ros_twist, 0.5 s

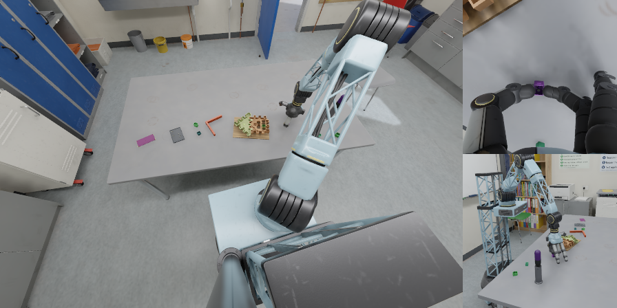R 600 -390 18, 0 0 -100, 69 -72 0, 12, tips 0 -20 158, 30 108 170, 0 15 160, -30 101 174. Base. Camera 3 186 878, 47 -13 -88, -26 -96 0

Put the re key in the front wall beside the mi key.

twist: {linear: {x: 0.002, y: 0.005, z: 0.013}, angular: {x: -0.01, y: -0.01, z: 0.01}}
gripper: {position: 0.000}
thumb: {thumb_x: 0.000, thumb_y: 0.000, thumb_z: 0.000}
index: {index_x: 0.000, index_y: -0.009, index_z: 0.005}
middle: {middle_x: 0.000, middle_y: 0.000, middle_z: 0.000}
ring: {ring_x: 0.000, ring_y: -0.006, ring_z: 0.002}
cmd_vel: {linear: {x: 0.000, y: 0.000}, angular: {z: 0.000}}
